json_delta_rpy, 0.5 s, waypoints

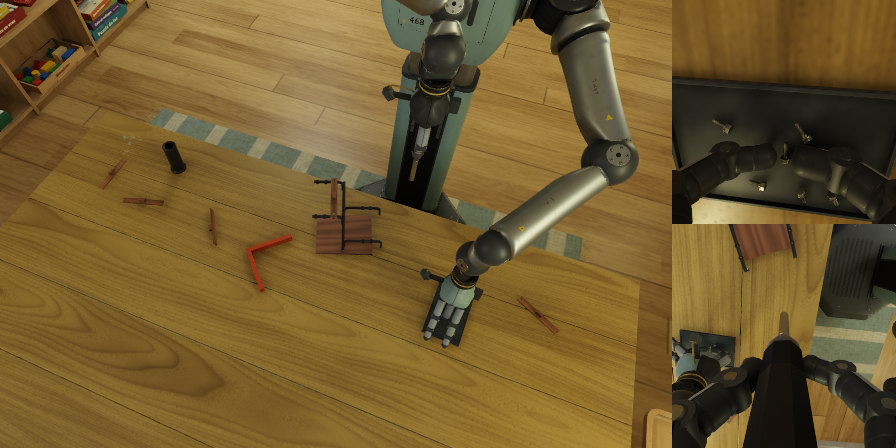R 385 39 377, 0 -2 -100, -98 -17 0, 21, tips 0 -21 144, 23 77 145, 0 18 145, -23 78 145. L 572 224 7, 13 -1 -99, -99 10 -13, 8, tips 0 14 129, 23 -103 129, 0 -12 131, -23 -99 132. Base. Camera 1101 117 1143, -50 -19 -85, -36 93 0

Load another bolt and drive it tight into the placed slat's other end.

{"right": {"position": {"x": -0.2, "y": 0.1, "z": 0.9}, "grip": 0.05, "thumb": {"thumb_x": 0.0, "thumb_y": 20.1, "thumb_z": -8.3}, "index": {"index_x": 0.0, "index_y": 0.6, "index_z": 0.2}, "middle": {"middle_x": 0.0, "middle_y": -30.0, "middle_z": -15.0}, "ring": {"ring_x": 0.0, "ring_y": -0.1, "ring_z": 0.1}}, "left": {"position": {"x": -0.3, "y": -0.4, "z": -2.9}, "rotation": {"roll": 0.0, "pitch": 0.1, "yaw": 0.0}, "grip": 0.07, "thumb": {"thumb_x": 0.0, "thumb_y": 0.9, "thumb_z": 0.8}, "index": {"index_x": 0.0, "index_y": 0.0, "index_z": 0.2}, "middle": {"middle_x": 0.0, "middle_y": 0.2, "middle_z": -0.1}, "ring": {"ring_x": 0.0, "ring_y": -4.2, "ring_z": -4.0}}}
